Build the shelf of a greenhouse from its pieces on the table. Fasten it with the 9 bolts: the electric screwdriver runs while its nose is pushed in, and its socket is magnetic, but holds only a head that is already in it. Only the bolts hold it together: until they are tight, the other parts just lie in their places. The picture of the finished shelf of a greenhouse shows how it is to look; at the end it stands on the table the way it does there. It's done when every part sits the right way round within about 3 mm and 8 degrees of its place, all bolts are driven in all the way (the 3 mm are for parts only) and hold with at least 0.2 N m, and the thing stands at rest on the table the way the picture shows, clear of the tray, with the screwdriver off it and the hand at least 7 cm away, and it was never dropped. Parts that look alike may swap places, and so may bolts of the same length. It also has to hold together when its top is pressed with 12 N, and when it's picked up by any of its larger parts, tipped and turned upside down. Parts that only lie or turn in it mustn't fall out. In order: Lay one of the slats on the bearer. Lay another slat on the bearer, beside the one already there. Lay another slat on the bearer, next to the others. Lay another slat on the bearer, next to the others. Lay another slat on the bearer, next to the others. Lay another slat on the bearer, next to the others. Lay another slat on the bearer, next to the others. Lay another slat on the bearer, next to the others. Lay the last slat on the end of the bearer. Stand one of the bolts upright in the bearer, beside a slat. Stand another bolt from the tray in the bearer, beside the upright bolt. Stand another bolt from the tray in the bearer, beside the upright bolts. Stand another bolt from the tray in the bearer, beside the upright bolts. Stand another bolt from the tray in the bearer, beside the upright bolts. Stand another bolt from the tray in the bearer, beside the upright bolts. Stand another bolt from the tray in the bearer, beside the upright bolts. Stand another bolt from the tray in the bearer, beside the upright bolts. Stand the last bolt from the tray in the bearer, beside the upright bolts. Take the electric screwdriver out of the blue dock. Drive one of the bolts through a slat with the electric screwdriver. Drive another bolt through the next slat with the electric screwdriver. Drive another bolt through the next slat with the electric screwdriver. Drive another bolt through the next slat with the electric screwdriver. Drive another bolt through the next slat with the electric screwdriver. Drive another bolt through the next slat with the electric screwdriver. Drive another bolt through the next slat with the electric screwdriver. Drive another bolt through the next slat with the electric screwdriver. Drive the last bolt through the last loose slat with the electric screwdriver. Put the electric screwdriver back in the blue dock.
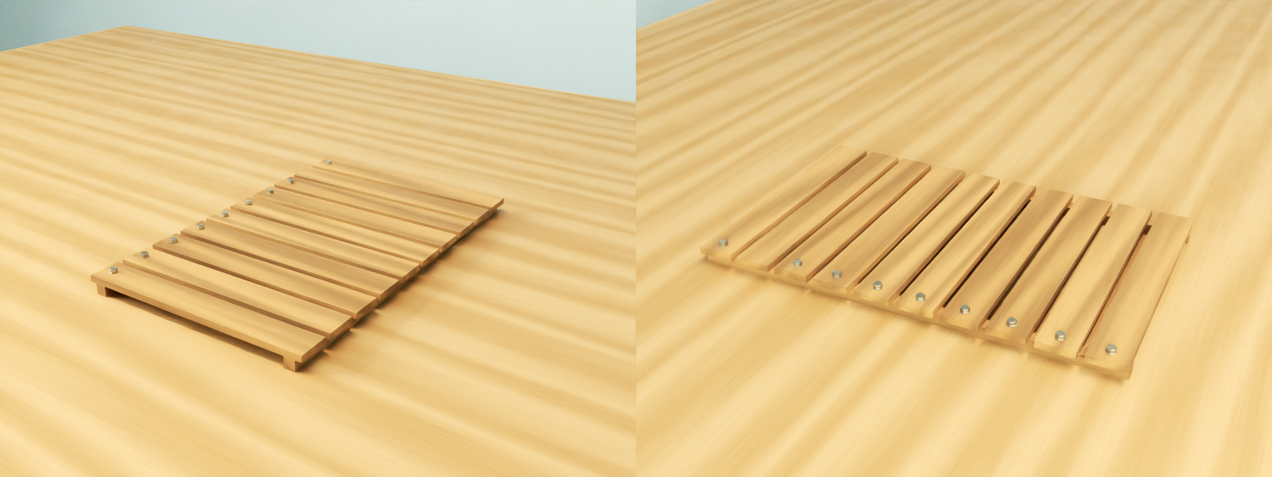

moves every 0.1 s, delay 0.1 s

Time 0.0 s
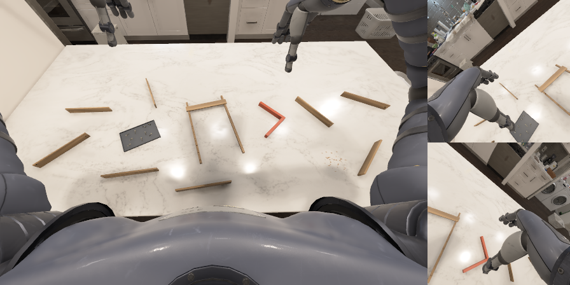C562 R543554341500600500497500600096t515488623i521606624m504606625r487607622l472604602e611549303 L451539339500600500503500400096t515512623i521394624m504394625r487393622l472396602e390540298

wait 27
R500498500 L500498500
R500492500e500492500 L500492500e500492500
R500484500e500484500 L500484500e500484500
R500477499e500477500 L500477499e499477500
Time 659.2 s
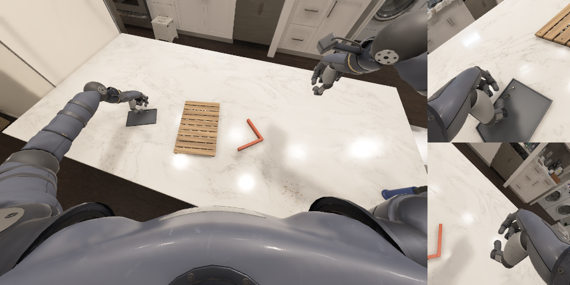C562 R580583342500600500518500598007t518532606i518562608m506544574r490541566l479539560e635555266 L410646374516598494466500406010t518471606i518436608m507456574r490460566l479461559e384590277

hold
hold
hold
hold
L500500500
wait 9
L501501499500501500500
L503505497500504500500
L504509495500505500500
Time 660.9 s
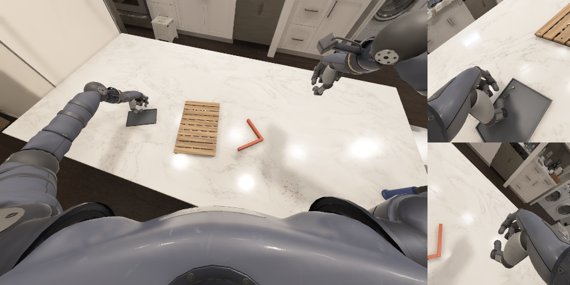C562 R580583342500600500518500598007t518532606i518562608m506544574r490541566l479539560e635555266 L410647374516599494465500406010t518471606i518436608m507456574r490460566l479461559e384590277

L504511495500505500500
L503509495500504500500
L501506496500504500500
L498503496500505500500
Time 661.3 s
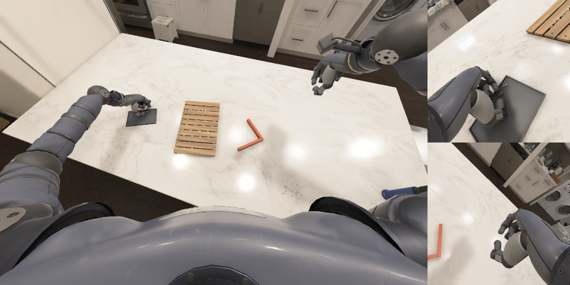C562 R580583342500600500518500598007t518532606i518562608m506544574r490541566l479539560e635555266 L412651372515599493458500409010t518471606i518436608m507456574r490460566l479461559e385592276

L496503495500508500500i500499500
L494503495500511500500
L493501496500513500500
L493500497500514500500
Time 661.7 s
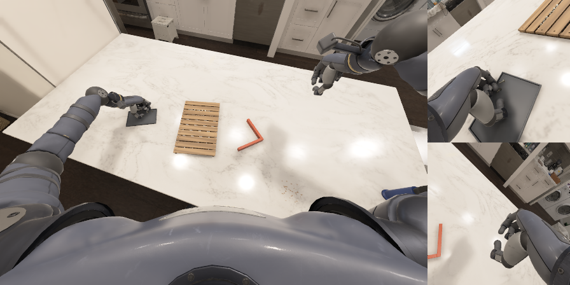C562 R580583342500600500518500598007t518532606i518562608m506544574r490541566l479539560e635555267 L410651370514599491447500415010t518471606i518435608m507456574r490460566l479461559e386592278

L494500498499512500500
L496498499499509500500
L498495499500506500500
L500491499
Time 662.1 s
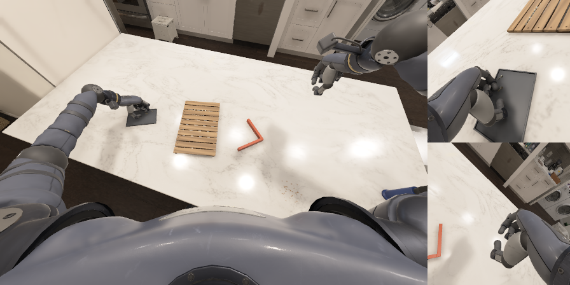C562 R580583342500600500518500598007t518532606i518562608m506544574r490541566l479539560e635555266 L408651369513598488435500424010t518471606i518435608m507456574r490460566l479461559e388591281

L500490500500501500500
L500491500
hold
hold
